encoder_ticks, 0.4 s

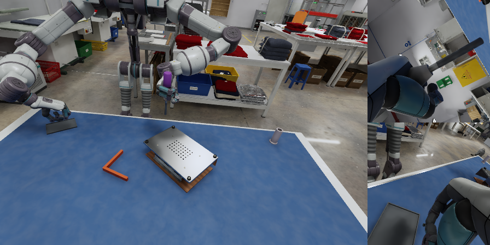R joints 49 42 -54 80 95 -87 -91, 586 -238 831, -6 -1 -100, -45 89 2, 0, tips 24 49 133, 28 64 135, 9 55 83. L joints 58 69 -86 125 -38 -75 23, 630 388 1081, 65 76 -2, -76 65 -8, 0, tips 48 -74 129, 29 -47 85, 8 -47 83. Torso joints 567. Base. Camera 1327 406 1461, -80 2 -60, -5 99 10
2608,2525,1435,2954,3132,1056,1017,0,24,49,133,28,64,135,9,55,83,2705,2827,1073,3469,1612,1198,2311,0,48,-74,129,29,-47,85,8,-47,83,567,0,0,2048

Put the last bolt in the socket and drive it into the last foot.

2566,2567,1475,3092,3060,1262,1336,0,25,52,132,28,62,134,9,55,83,2749,2794,1112,3499,1693,1177,2231,0,46,-78,128,31,-57,72,8,-57,72,568,0,0,2048
